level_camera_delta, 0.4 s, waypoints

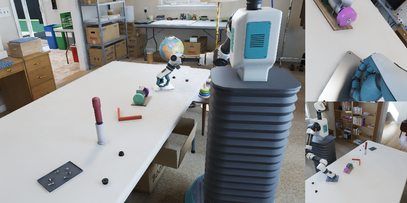R 46 676 1664, -1 100 0, -98 -1 -21, 0, tips 17 36 106, 19 54 108, 7 45 63, -10 43 56, -22 42 51. Base. Camera 682, -2 43 90, 100 4 0

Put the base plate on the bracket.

R500488500500500500501t501510495i502489492m500500500r500500500l500500500
